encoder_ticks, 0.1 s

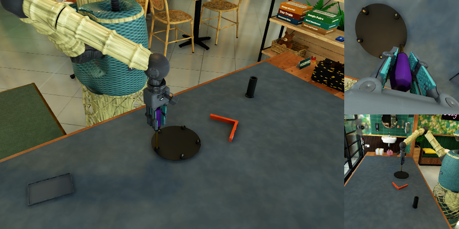R joints 143 31 37 104 -48 -67 -143, 712 -185 162, -2 1 -100, 10 -100 -1, 28. Torso joints 428. Camera 1401 -633 830, -63 48 -61, 58 81 3
3673,2405,2469,3237,1500,1284,421,28,428

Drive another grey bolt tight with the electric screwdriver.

3669,2404,2467,3238,1498,1289,423,0,429
